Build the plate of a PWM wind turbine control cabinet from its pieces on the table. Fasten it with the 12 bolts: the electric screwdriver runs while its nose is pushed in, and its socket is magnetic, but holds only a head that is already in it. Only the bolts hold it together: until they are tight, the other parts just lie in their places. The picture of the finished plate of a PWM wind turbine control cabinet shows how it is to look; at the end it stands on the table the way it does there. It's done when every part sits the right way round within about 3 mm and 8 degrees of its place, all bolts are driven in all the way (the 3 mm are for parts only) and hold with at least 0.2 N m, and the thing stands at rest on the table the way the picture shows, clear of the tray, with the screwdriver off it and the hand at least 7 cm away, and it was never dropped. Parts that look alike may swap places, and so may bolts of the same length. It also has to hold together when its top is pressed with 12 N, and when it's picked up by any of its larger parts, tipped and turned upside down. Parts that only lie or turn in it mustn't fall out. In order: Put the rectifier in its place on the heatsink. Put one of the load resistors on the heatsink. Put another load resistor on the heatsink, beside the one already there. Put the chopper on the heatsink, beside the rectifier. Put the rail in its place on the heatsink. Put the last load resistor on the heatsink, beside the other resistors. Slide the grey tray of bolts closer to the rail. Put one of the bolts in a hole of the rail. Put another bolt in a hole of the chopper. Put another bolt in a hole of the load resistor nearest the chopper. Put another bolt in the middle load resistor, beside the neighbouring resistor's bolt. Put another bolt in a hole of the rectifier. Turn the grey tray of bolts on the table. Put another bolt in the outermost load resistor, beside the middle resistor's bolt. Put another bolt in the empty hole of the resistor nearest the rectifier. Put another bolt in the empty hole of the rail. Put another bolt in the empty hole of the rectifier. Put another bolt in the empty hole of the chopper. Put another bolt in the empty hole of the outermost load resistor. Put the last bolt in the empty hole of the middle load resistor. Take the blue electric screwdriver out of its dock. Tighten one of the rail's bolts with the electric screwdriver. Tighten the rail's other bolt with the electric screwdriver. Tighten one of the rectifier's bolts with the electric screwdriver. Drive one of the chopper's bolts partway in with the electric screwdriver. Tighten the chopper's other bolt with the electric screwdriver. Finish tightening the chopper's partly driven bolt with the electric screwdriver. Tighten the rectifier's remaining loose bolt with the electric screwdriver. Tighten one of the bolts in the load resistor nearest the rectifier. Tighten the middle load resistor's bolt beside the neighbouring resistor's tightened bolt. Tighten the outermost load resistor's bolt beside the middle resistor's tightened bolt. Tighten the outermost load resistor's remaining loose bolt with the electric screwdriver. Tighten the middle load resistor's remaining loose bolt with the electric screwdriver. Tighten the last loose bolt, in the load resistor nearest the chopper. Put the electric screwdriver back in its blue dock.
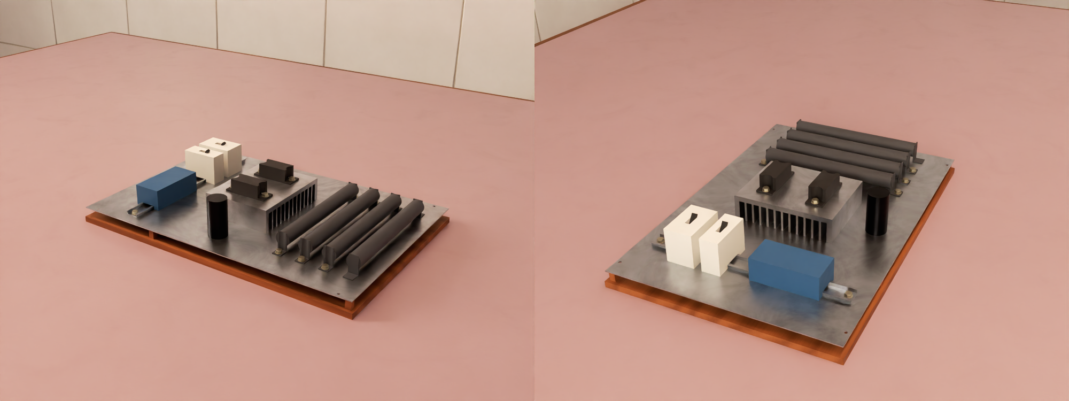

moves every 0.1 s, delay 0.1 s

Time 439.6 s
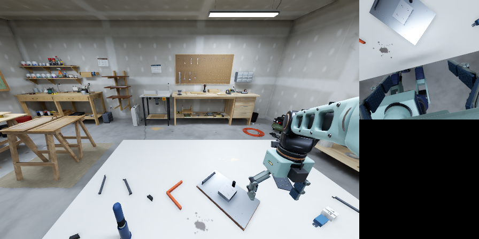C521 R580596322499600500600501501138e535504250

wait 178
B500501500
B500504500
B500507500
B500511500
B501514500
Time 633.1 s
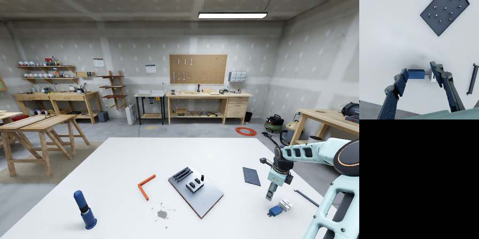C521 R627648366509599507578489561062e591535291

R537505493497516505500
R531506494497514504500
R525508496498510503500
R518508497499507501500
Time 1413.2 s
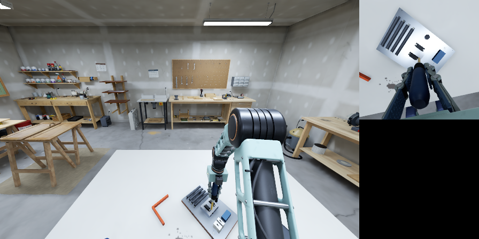C521 R548658370499600500600501501029e540525311

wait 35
R500497500
R500493500
R498491502
R495490505
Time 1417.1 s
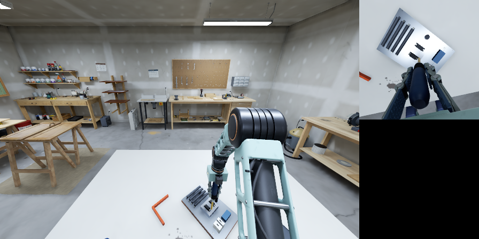C521 R548657370499600500600501501029e540524310

R491493508
R487497511
R486500512
R485501513
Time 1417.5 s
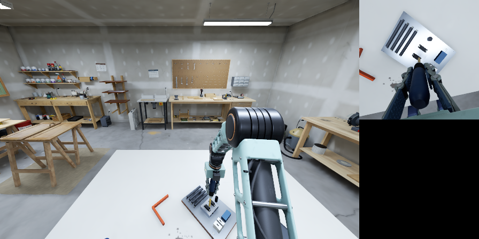C521 R543654374499600500600501501029e537525312

R487502511
R489505510
R493506506
R497506503
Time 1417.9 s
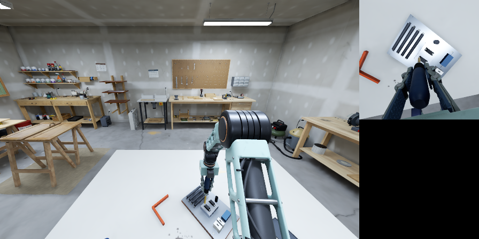C521 R538656379499600499600501501029e536527315

R499504501
R500501500
hold
hold
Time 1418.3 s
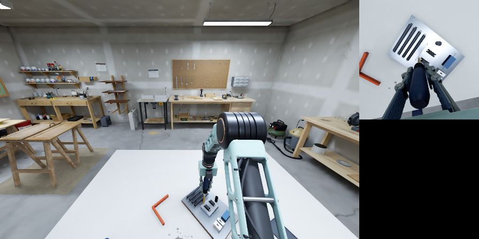C521 R538658380499600500600501501029e535529316

R500499500
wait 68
R501500499
R503501498
R504502497
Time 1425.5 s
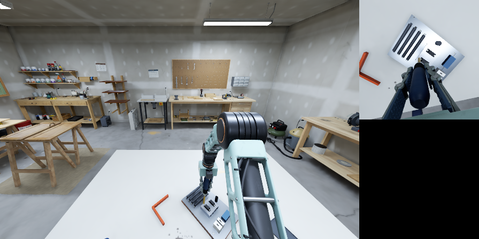C521 R538658379499600500600501501029e536529316

R503501497
R502500498
R502500499
hold
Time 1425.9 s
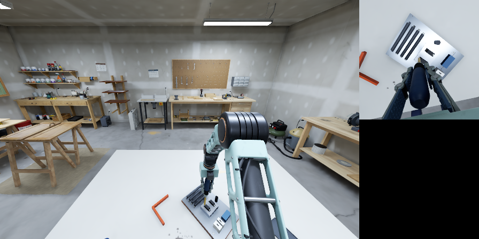C521 R539659378499600500600501501029e536528316

hold
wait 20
R500500500
hold
R500500500
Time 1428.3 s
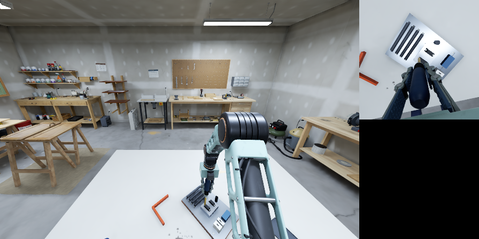C521 R539659378499600500600501501029e536529316

R500501500
hold
R500501499
hold
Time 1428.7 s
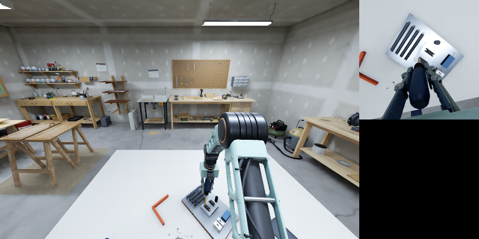C521 R539659378499600500600501501029e536529316

R501500499
R501499499
R501499499
R500500499
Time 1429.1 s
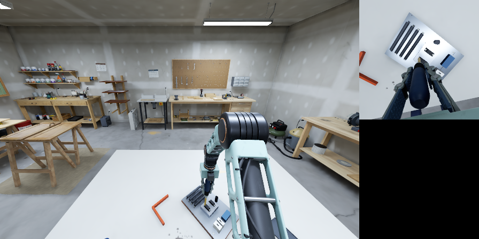C521 R540660378499600500600501501029e536529316

R500500499
hold
hold
hold
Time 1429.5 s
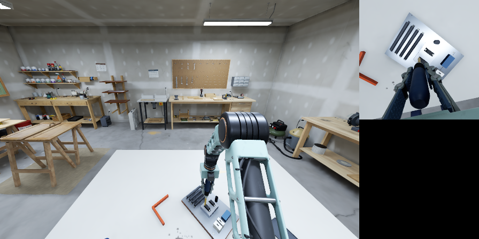C521 R540660378499600500600501501029e536528316

hold
hold
hold
hold
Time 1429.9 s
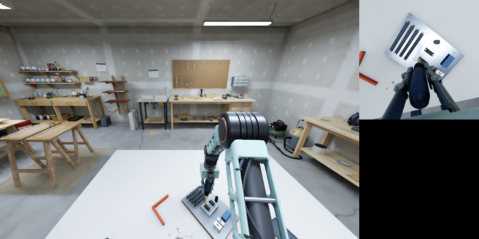C521 R540660378499600500600501501029e536528316

hold
hold
hold
hold
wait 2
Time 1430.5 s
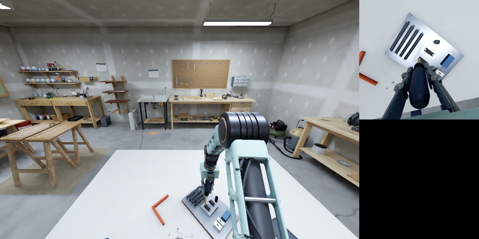C521 R540660378499600500600501501029e536528316

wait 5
R500501500
R500503500
R500504500
hold
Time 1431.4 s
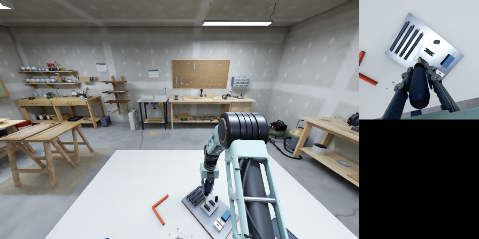C521 R540660378499600500600501501029e536529316

R500503500
R500504500
R500504500
R500504500
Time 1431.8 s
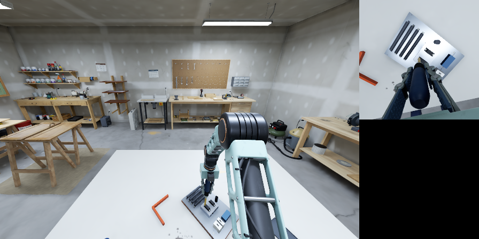C521 R540660378499600500600501501029e536529317

R500504500
hold
R500504500
R500505500
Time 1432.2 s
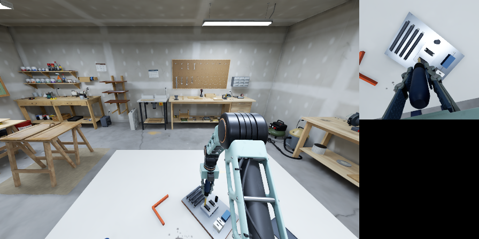C521 R540661378499600500600501501029e536529317

hold
hold
hold
hold
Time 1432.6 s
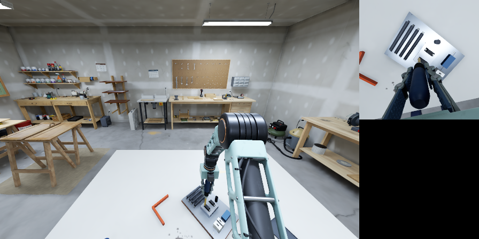C521 R539661378499600500600501501029e536529317

hold
R500505500
hold
hold
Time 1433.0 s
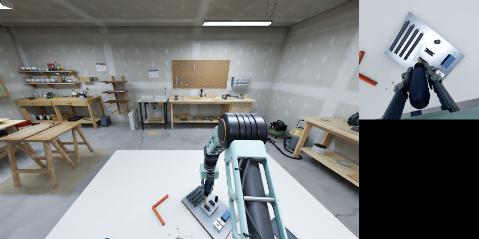C521 R539661378499600500600501501029e536529317

hold
hold
hold
hold
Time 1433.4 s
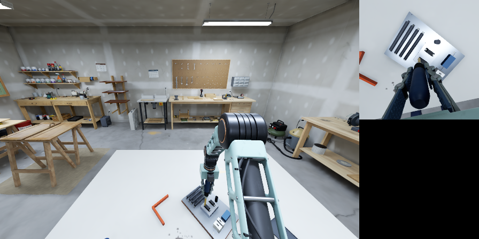C521 R539661378499600500600501501029e536529317

hold
hold
R500502500
R500498500
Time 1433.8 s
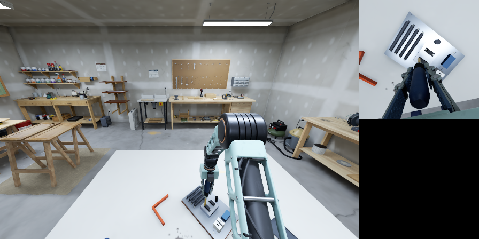C521 R539661378499600500600501501029e536529317

R500498500
R500500500
hold
hold
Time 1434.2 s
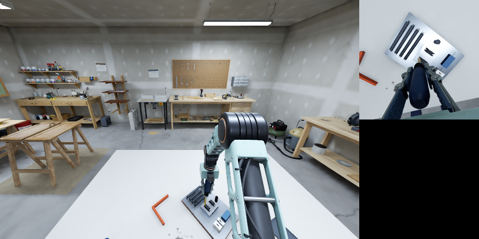C521 R539660378499600500600501501029e536529316

hold
hold
hold
hold
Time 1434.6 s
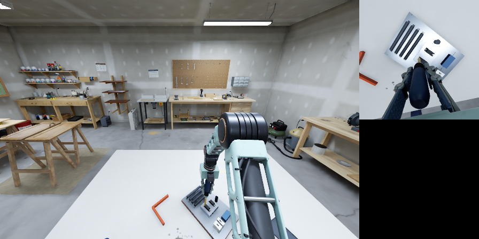C521 R539660378499600500600501501029e536529316

hold
hold
hold
hold
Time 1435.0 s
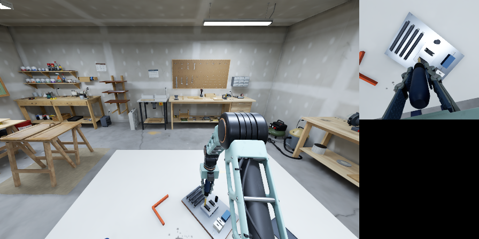C521 R539660378499600500600501501029e536529316

hold
hold
hold
hold
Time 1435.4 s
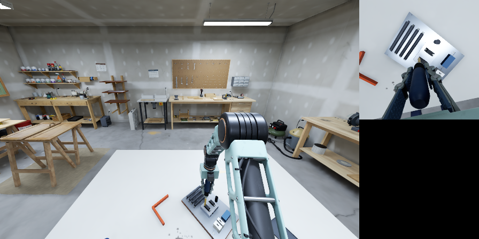C521 R539660378499600500600501501029e536529316

hold
hold
hold
hold
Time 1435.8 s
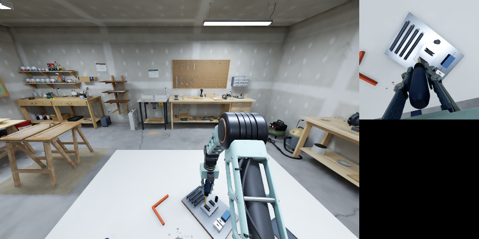C521 R539660378499600500600501501029e536529316

hold
hold
hold
hold
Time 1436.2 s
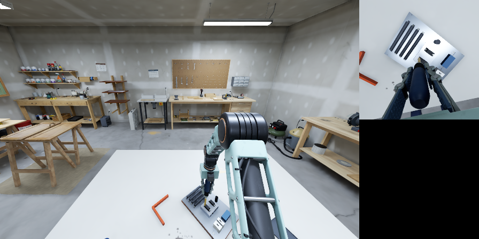C521 R539660378499600500600501501029e536529316

hold
hold
hold
hold
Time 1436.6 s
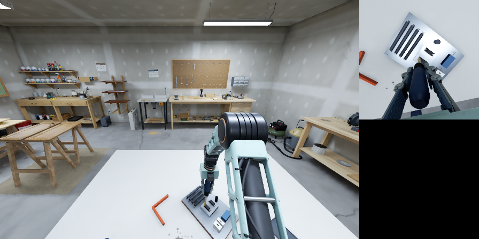C521 R539660378499600500600501501029e536529316

hold
hold
hold
hold
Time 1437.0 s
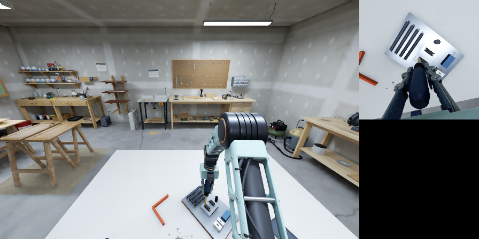C521 R539660378499600500600501501029e536529316

hold
hold
hold
hold
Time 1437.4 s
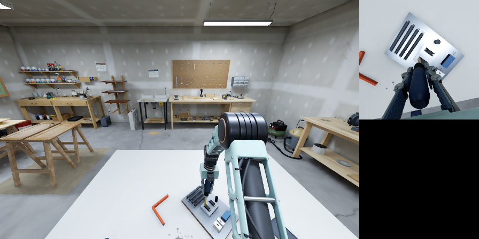C521 R539660378499600500600501501029e536529316

hold
hold
R500498500
R500490500
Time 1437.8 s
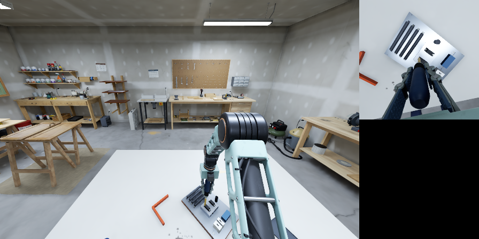C521 R539660378499600500600501501029e536529316

R500482500
R501482499
R503490498
R507495495
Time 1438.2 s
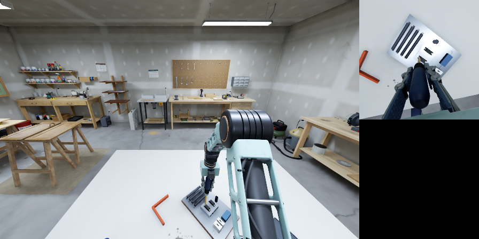C521 R540655377499600500600501501029e536526313

R511497491
R513499489
R513500489
R512503490
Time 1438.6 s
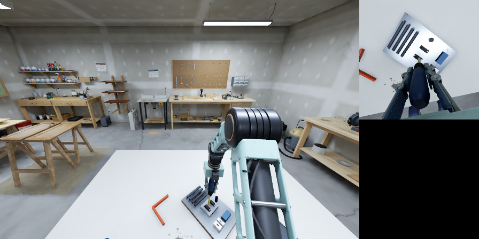C521 R545654373499600500600501501029e538524311

R510505491
R507507494
R503506498
R500503500
